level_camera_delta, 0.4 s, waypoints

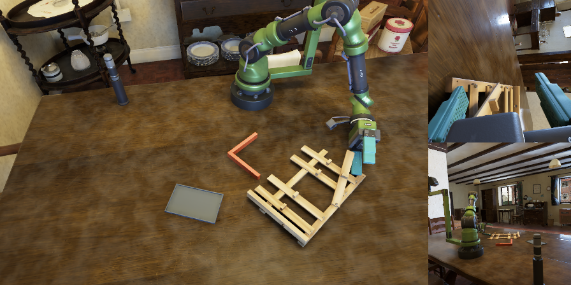R 398 684 509, -19 31 -93, -7 -95 -30, 91. Camera 1508, -3 74 67, 100 4 0

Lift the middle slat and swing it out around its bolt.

R499507499502500501503
